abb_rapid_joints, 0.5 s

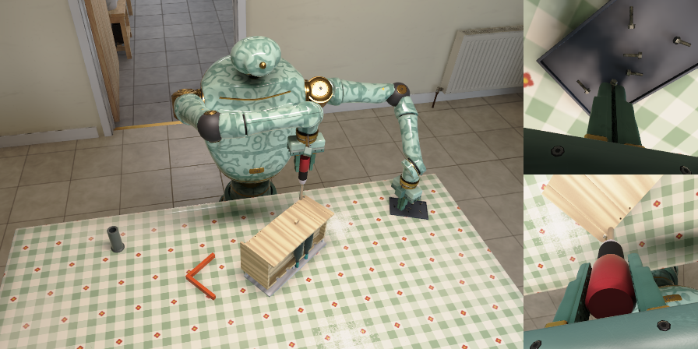R joints 119 -7 -86 81 -109 115 51, 396 114 332, 0 0 -100, 1 -100 0, 36. L joints 61 89 -83 96 -113 68 101, 355 545 26, 0 0 -100, 93 36 0, 2. Torso joints 288. Base. Camera 1487 -243 1318, -73 14 -67, 18 98 1
T_ROB_R: MoveAbsJ [118.7,-7.1,-86.3,81.4,-109.4,115.1,51.0], vmax, fine, tool0;
T_ROB_R: g_MoveTo 35.6;
T_ROB_L: MoveAbsJ [60.7,88.8,-83.3,96.1,-113.4,68.3,100.8], vmax, fine, tool0;
T_ROB_L: g_MoveTo 1.7;
Set_torso [288.5];
Set_base [0.0,0.0,0.0];

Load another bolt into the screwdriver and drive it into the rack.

T_ROB_R: MoveAbsJ [128.0,-3.6,-88.0,71.3,-105.1,122.7,34.6], vmax, fine, tool0;
T_ROB_R: g_MoveTo 0.0;
T_ROB_L: MoveAbsJ [64.7,90.7,-76.5,102.6,-100.5,78.0,60.6], vmax, fine, tool0;
T_ROB_L: g_MoveTo 0.0;
Set_base [0.0,0.2,0.0];
